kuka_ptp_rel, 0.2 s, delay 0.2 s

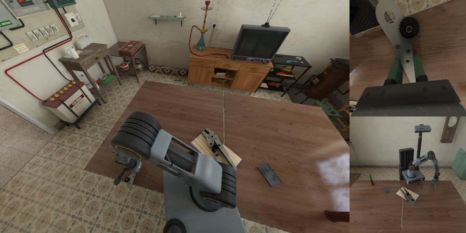R joints -65 46 113 -1 21 94, 237 365 27, 1 -1 -100, 46 89 -1, 27. Torso joints 518. Base. Camera 15 157 779, 61 -8 -78, -13 -99 0

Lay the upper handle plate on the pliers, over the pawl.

PTP_REL {A1 1.46, A2 -4.03, A3 1.90, A4 -0.23, A5 2.04, A6 2.91}
GRIP(1.3)
